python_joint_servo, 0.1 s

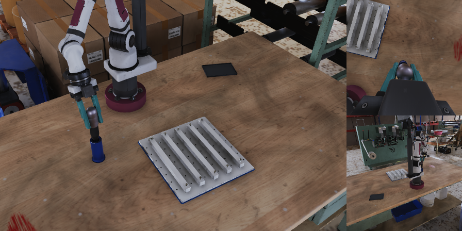R joints 57 9 125 17 45 -94, 245 -243 176, 34 3 -94, 8 -100 0, 34. Camera 1101 -553 968, -61 45 -65, 57 82 3
arm.servo_j([0.994, 0.165, 2.189, 0.291, 0.786, -1.648])
arm.gripper.move(0.034)

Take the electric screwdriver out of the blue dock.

arm.servo_j([0.994, 0.147, 2.179, 0.268, 0.817, -1.638])
arm.gripper.move(0.000)
